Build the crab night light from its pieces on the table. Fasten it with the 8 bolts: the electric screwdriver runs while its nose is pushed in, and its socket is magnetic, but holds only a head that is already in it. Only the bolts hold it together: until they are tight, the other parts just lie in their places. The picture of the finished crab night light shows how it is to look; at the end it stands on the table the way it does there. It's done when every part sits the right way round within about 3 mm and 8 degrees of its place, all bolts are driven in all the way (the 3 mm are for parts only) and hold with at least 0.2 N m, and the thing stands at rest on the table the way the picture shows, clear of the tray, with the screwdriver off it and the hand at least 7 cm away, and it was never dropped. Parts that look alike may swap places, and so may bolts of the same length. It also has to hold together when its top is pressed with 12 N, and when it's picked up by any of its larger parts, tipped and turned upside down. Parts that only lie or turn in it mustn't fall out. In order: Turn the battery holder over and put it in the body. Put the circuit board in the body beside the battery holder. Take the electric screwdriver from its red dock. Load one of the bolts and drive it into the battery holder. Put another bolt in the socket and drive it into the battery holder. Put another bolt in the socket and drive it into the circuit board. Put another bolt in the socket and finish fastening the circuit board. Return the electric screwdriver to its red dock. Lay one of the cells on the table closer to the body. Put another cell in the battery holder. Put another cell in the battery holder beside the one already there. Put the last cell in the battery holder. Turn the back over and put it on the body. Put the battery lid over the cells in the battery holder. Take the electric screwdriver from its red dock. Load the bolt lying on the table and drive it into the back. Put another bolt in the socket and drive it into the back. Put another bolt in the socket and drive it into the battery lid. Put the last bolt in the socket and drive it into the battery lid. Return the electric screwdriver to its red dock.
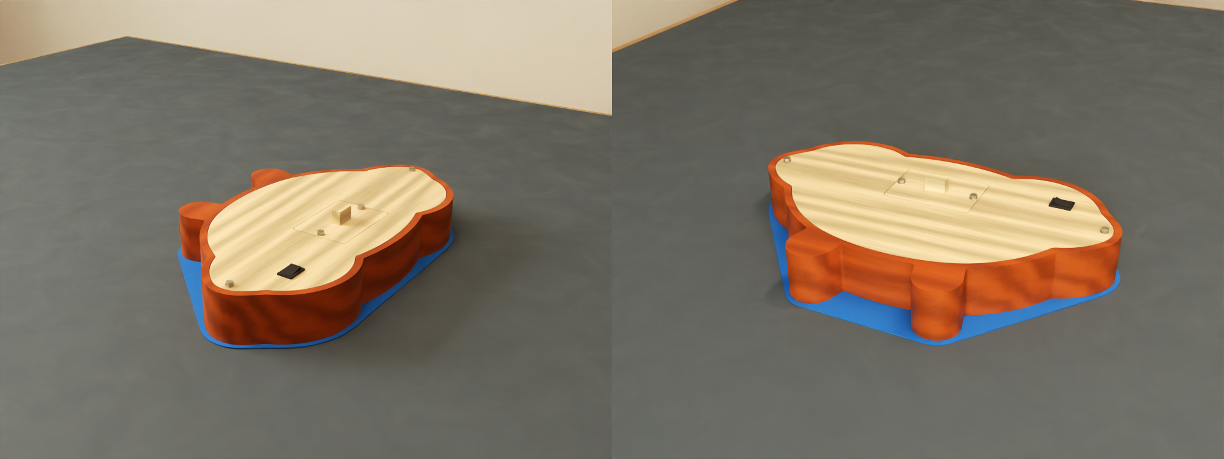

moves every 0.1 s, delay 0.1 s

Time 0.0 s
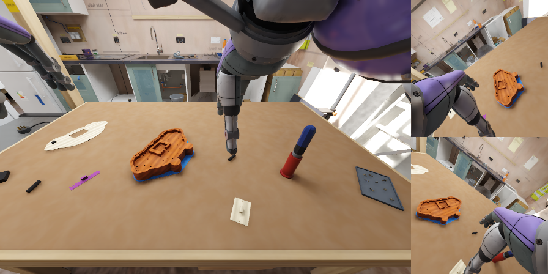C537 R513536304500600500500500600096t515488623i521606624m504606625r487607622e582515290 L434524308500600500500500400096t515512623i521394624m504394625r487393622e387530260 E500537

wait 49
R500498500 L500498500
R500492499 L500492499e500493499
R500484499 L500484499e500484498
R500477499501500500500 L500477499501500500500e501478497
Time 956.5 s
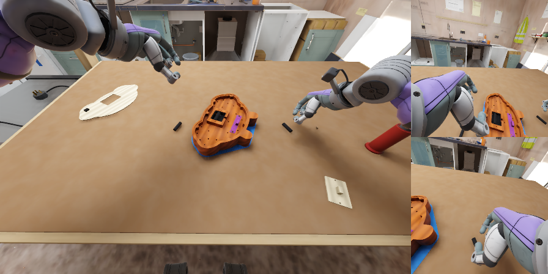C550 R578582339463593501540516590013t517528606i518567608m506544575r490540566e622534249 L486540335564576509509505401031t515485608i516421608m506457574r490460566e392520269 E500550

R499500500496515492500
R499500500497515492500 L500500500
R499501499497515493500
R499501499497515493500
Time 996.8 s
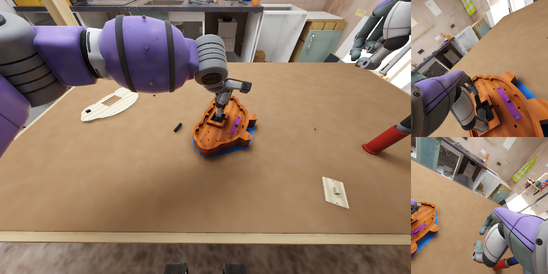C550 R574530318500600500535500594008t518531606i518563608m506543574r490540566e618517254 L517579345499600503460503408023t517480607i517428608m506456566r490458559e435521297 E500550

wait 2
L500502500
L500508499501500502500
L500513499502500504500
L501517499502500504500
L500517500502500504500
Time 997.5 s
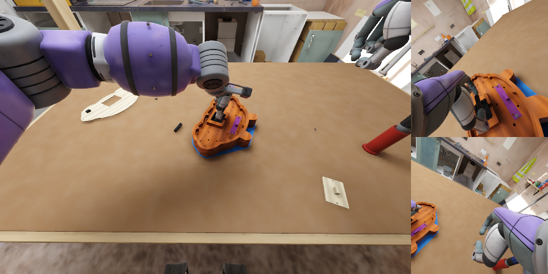C550 R574530318500600500535500594008t518531606i518563608m506543574r490540566e619517254 L517582344497600505460503408023t517480607i517428608m506456566r490458559e437522297 E500550

L501514500
L501508500501500501500
L501506499
L501506499
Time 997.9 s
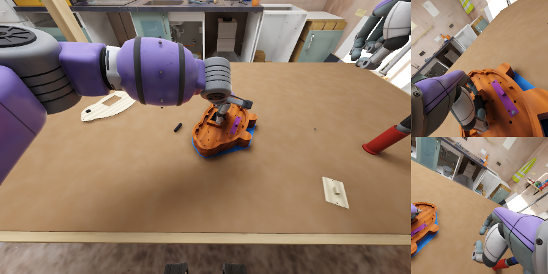C550 R574530318500600500535500594008t518531606i518563608m506543574r490540566e618517254 L517587345493600507460503408023t517480607i517428608m506456566r490458559e439525298 E500550

L500505500
L500503500
L500502500
L500502500
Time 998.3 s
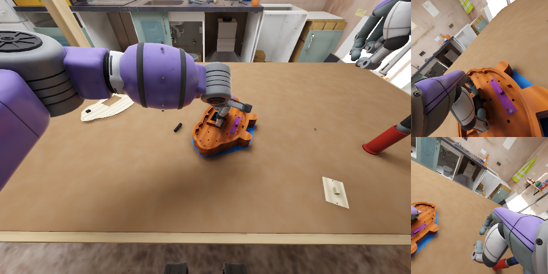C550 R574530318500600500535500594008t518531606i518563608m506543574r490540566e618517254 L517589344493600507460503408023t517480607i517428608m506456566r490458559e439526298 E500550

hold
Lt500497499
hold
hold
hold
hold
hold
hold
hold
hold
hold
hold
hold
hold
hold
L500500500
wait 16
L499500500
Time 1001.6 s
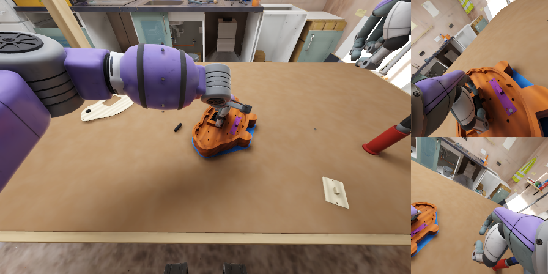C550 R574530318500600500535500594008t518531606i518563608m506543574r490540566e618517254 L517590344493600507460503408023t517479607i517428608m506456566r490458559e439526298 E500550

hold
hold
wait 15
Lt500499499i500502499
Lt500501500i500499500
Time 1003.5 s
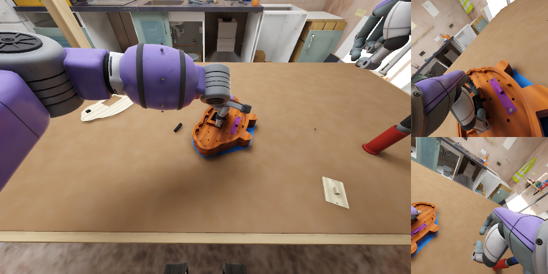C550 R574530318500600500535500594008t518531606i518563608m506543574r490540566e618517254 L517590344493600507460503408023t517479607i517428608m506456566r490458559e439526298 E500550

hold
Lt500502500i500498500
Lt499505501i499494499m500501503r500501502
Lm500501505r500501504
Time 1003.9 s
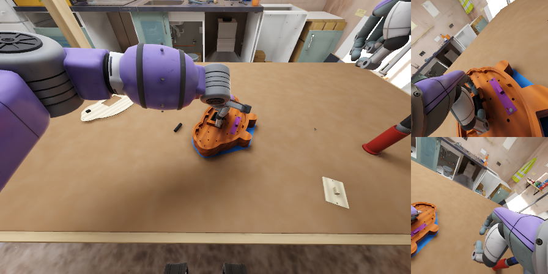C550 R574530318500600500535500594008t518531606i518563608m506543574r490540566e618517254 L517590344493600507460503408025t517481607i517426608m506456566r490458559e439526298 E500550

Lm500500506r500501505
Lm500500505r500501504
Lt500502500r500501503
Lr500500502
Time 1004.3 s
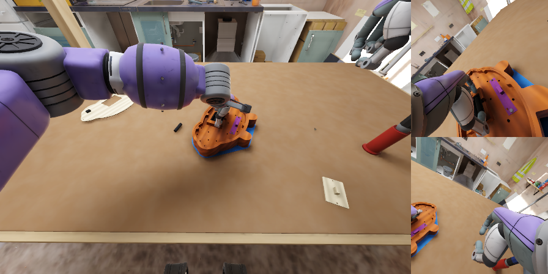C550 R574530318500600500535500594008t518531606i518563608m506543574r490540566e618517254 L517589344493600507460503408031t516484607i516421607m506456573r490460564e439526298 E500550

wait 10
Lt501501501
hold
hold
hold
L500500500
L499497500
L499492500500499500500t501498499i500503500e500492500
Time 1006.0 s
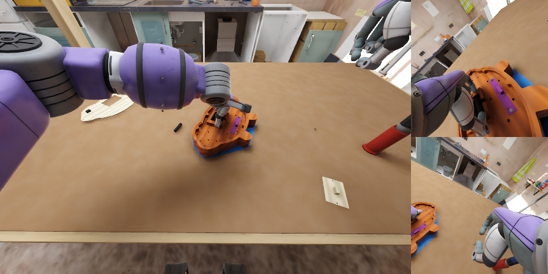C550 R574530318500600500535500594008t518531606i518563608m506543574r490540566e618517254 L517589344493600507460503408031t516485608i516421607m506457574r490460566e439526298 E500550

L499492501500496500500t501492498i501508500
L500495500500493500500t501488498i501512500
L500497501501489500500t501488499i502512500
L499499501501486499500i501512500
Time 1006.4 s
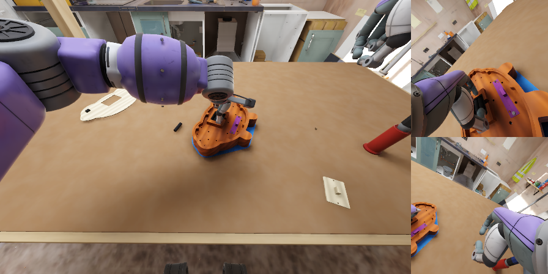C550 R574530318500600500535500594008t518531606i518563608m506543574r490540566e618517254 L516586344492600506465503406021t517479606i517428608m506457574r490460566e439523298 E500550

L499500500501484499500t500495500i501510500
L499500500501483499500i500505500
L499500500501482499500t500495500i500503500
L499500501501482500500t500497500e515498501
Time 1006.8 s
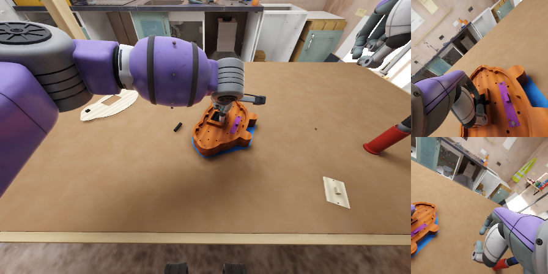C550 R574530318500600500535500594008t518531606i518563608m506543574r490540566e618517254 L516586344493600506491505400006t517470606i518441608m506457574r490460566e444524298 E500550

L499499501501483500500t500498498i501507497m500500499r500500499
L498499501501482500500t501493495i502511494m500500497r500500497
L498500500501482499500t502488493i503514492
L499500500501483499500t502490496i502508496m500500497r500500497
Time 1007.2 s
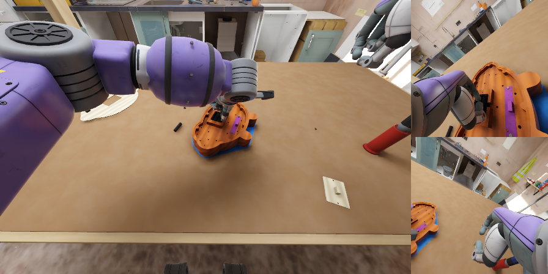C550 R574530318500600500535500594008t518531606i518563608m506543574r490540566e618517254 L515585345492600505519506402000t518464603i520449604m506457572r490460564e450524299 E500550

L498500500501483499500t499503504i498492505m500500502r500500502
L498500500501482499500t499502502r500500503
L498500500501482500500t499502503e516500499
L499499500501482500500m500500502
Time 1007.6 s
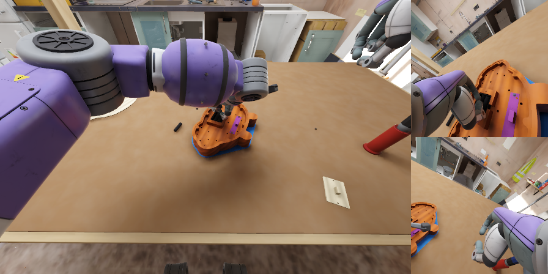C550 R574530318500600500535500594008t518531606i518563608m506543574r490540566e618517254 L514585345493600504544507410000t518463605i519444608m507457573r490460565e456526299 E500550

L499499501501483499500i500499500
L499500501501483499500
L499500500500483500500
L499500500500482500500
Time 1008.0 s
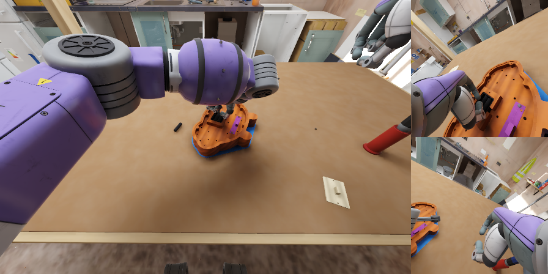C550 R574530318500600500535500594008t518531606i518563608m506543574r490540566e618517254 L513585345493600504566508425000t517464607i518442608m507457574r490460566e462527298 E500550

L498500500501482499500
L498500500501483499500
L498500500501484499500
L499500501501485500500
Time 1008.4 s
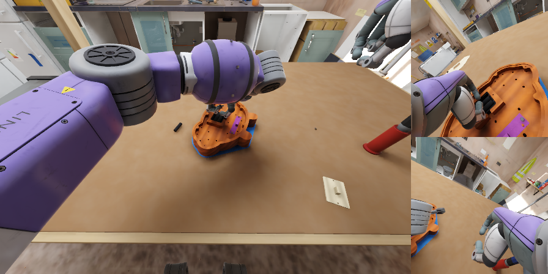C550 R574530318500600500535500594008t518531606i518563608m506543574r490540566e618517254 L513585345493600502583507445000t517464607i518442608m507457574r490460566e469530297 E500550

L499500501501488500500
L499501500501492500500
L499505500500496500500
L500508500
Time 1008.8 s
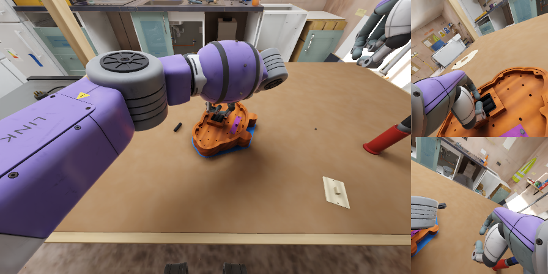C550 R574530318500600500535500594008t518531606i518563608m506543574r490540566e618517254 L512585345493600503591507459000t517464607i518442608m507457574r490460566e474531296 E500550

L500506501
hold
L500500500
hold
hold
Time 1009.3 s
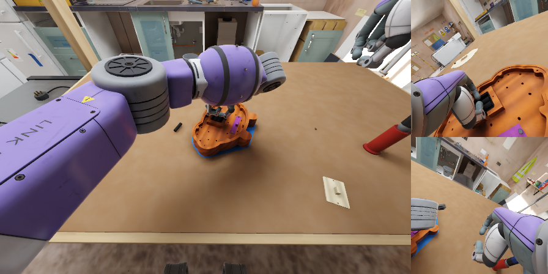C550 R574530318500600500535500594008t518531606i518563608m506543574r490540566e618517254 L512587345493600502591507459000t517464607i518442608m507457574r490460566e474533296 E500550

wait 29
L500501500t500495500i500505500
hold
L499502500i500505500
L499502500t500501499i500501499
L499502501501499500500t500500499i500502499m500500499r500500499
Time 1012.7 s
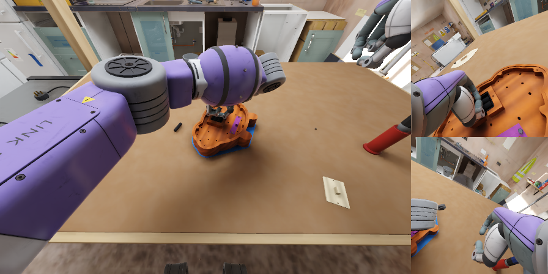C550 R574530318500600500535500594008t518531606i518563608m506543574r490540566e618517254 L512588345493600502591507459000t517459607i519446608m507457574r490460566e474533296 E500550

L499502501m500500498r500500498
L499501500500500500500
Lm500500498
Lr500500499
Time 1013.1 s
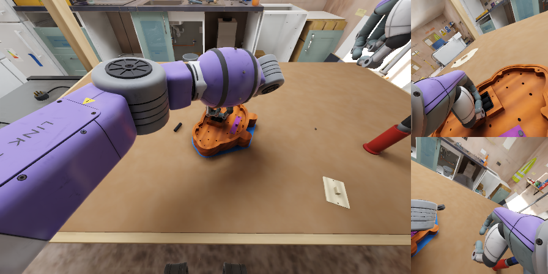C550 R574530318500600500535500594008t518531606i518563608m506543574r490540566e618517254 L511589346493600503591507460000t517460606i519447608m507457573r490460565e474533296 E500550

hold
L500501500
L500503500
L500504500
L500504500
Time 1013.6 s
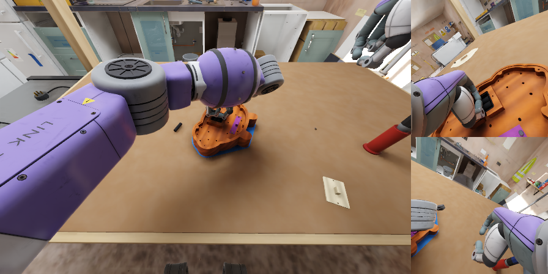C550 R574530318500600500535500594008t518531606i518563608m506543574r490540566e618517254 L511589346493600503591507460000t517460606i519447608m507457571r490460563e474534296 E500550

L501503500
L502502500
L502502499
L502502499
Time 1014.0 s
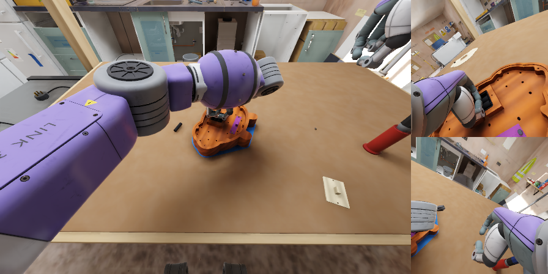C550 R574530318500600500535500594008t518531606i518563608m506543574r490540566e618517254 L512590346493600503591507460000t517460606i519448607m507457571r490460563e474534296 E500550

L503502499
L503502498
L503502499
L502502499
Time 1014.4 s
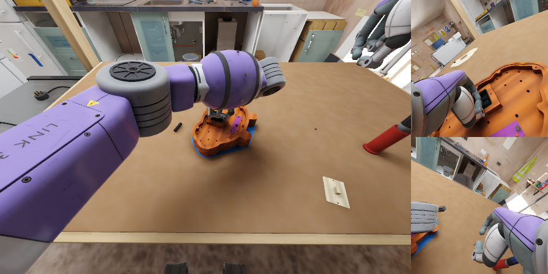C550 R574530318500600500535500594008t518531606i518563608m506543574r490540566e618517254 L513590345493600503591507460000t517460606i519448607m507457571r490460563e475534295 E500550

L502502499
L503502499
L503502499
L503502499
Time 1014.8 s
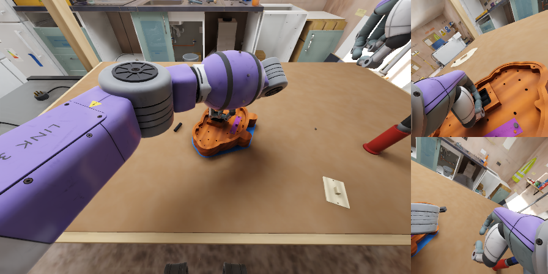C550 R574530318500600500535500594008t518531606i518563608m506543574r490540566e618517254 L514590345493600503591507460000t517460606i519448607m507457571r490460563e476534295 E500550

L502502499
hold
hold
L500501500
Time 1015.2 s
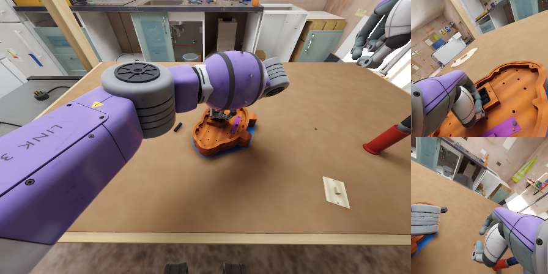C550 R574530318500600500535500594008t518531606i518563608m506543574r490540566e618517254 L514590345493600503591508460000t517460606i519448607m507457571r490460563e477534295 E500550

hold
hold
L500500500
L500499499
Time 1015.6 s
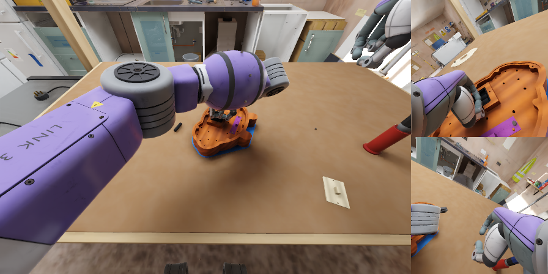C550 R574530318500600500535500594008t518531606i518563608m506543574r490540566e618517254 L514590345493600503591507460000t517460606i519448607m507457571r490460563e477534295 E500550

hold
L500499500
L500499501
hold
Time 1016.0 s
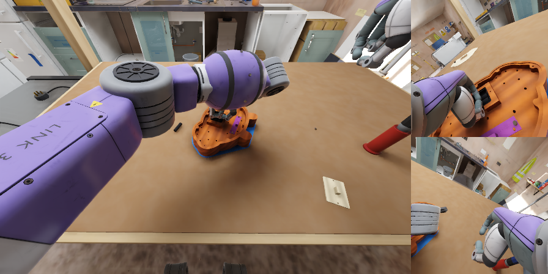C550 R574530318500600500535500594008t518531606i518563608m506543574r490540566e618517254 L514589344493600503591507460000t517460606i519447608m507457571r490460563e476534295 E500550

L500499500
L500497500
L499497501
L497498501
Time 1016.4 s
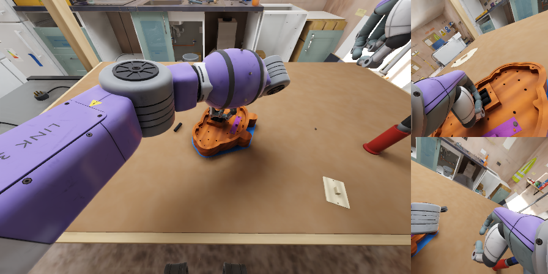C550 R574530318500600500535500594008t518531606i518563608m506543574r490540566e618517254 L514588345493600503591507460000t517460606i519447608m507457571r490460563e476534295 E500550

L495498502
L495498502
L496499501
L498499501
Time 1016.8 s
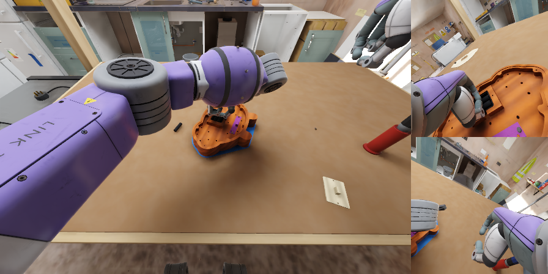C550 R574530318500600500535500594008t518531606i518563608m506543574r490540566e618517254 L512588345493600503591507460000t517460606i519447608m507457571r490460563e475533295 E500550

hold
hold
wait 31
L499501500
hold
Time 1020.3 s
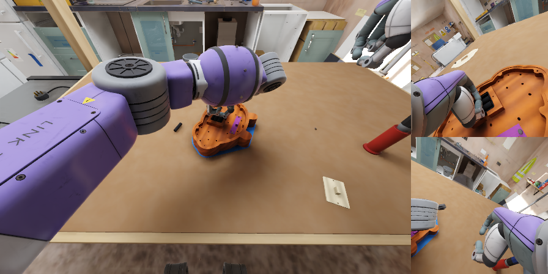C550 R574530318500600500535500594008t518531606i518563608m506543574r490540566e618517254 L512587345493600503591507460000t517460606i519447608m507457571r490460563e474533296 E500550

L498502500
L498502501
L498502501
hold
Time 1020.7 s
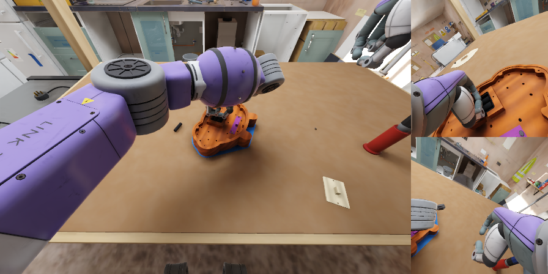C550 R574530318500600500535500594008t518531606i518563608m506543574r490540566e618517254 L511588346493600503591507460000t517460606i519447608m507457571r490460563e474533296 E500550

L499501500
L498502500
L498503500
L499503501
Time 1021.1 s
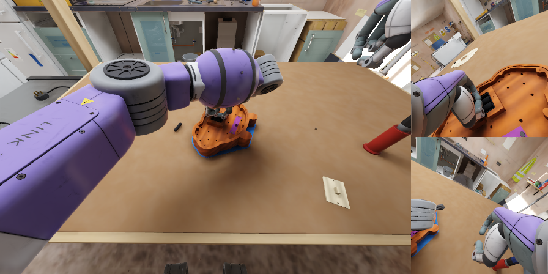C550 R574530318500600500535500594008t518531606i518563608m506543574r490540566e618517254 L511589346493600503591507460000t517460606i519447608m507457571r490460563e473534296 E500550

L500503501
L500503500
L501502499
L502502499
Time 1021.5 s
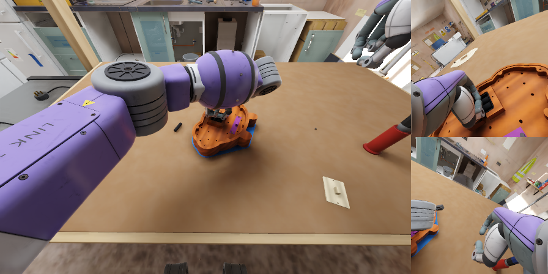C550 R574530318500600500535500594008t518531606i518563608m506543574r490540566e618517254 L510590346493600503591507460000t517460606i519448607m507457571r490460563e473534296 E500550

L503502498
L504502498
L504502498
L503502498
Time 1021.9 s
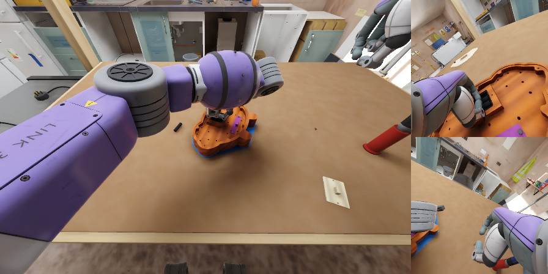C550 R574530318500600500535500594008t518531606i518563608m506543574r490540566e618517254 L512590345493600503591507460000t517460606i519448607m507457571r490460563e474535296 E500550

L503502499
L503502499
L504502499
L503502499
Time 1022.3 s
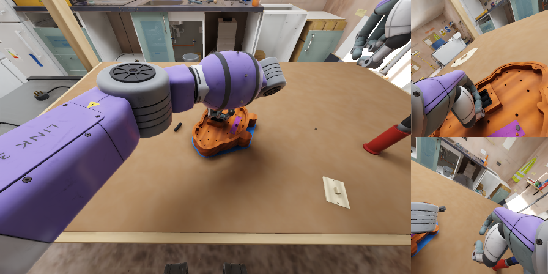C550 R574530318500600500535500594008t518531606i518563608m506543574r490540566e618517254 L513590345493600503591507460000t517460606i519448607m507457571r490460563e475535295 E500550

L503502499
L503502499
L503502499
L503502499
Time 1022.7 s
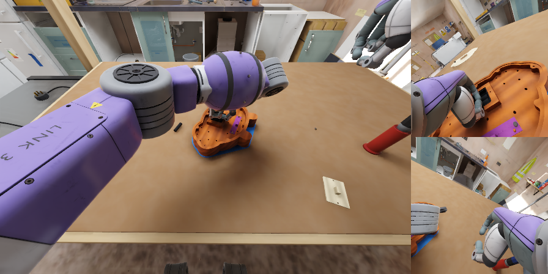C550 R574530318500600500535500594008t518531606i518563608m506543574r490540566e618517254 L514590345493600503591507460000t517460605i519448607m507457571r490460563e476535295 E500550

hold
L502502499i500501500
hold
L501501499
hold
L500500500
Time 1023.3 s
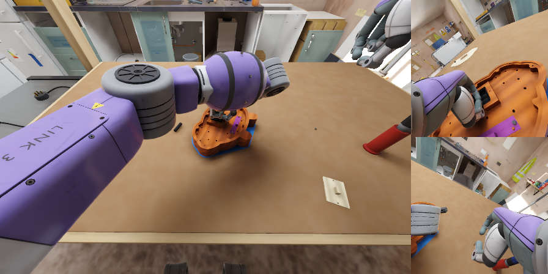C550 R574530318500600500535500594008t518531606i518563608m506543574r490540566e618517254 L514590344493600503591507460000t517460606i519447607m507457571r490460563e477535295 E500550

hold
L500500500
hold
L500499500
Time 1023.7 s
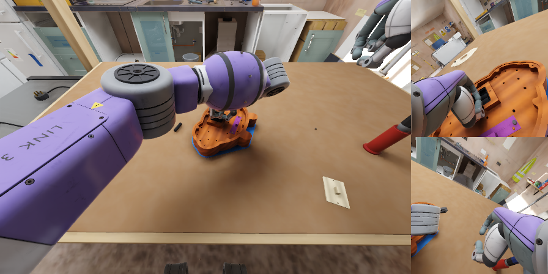C550 R574530318500600500535500594008t518531606i518563608m506543574r490540566e618517254 L514590344493600503591507460000t517460606i519448607m507457571r490460563e477535295 E500550

hold
L500498500
L500497500
L500496500
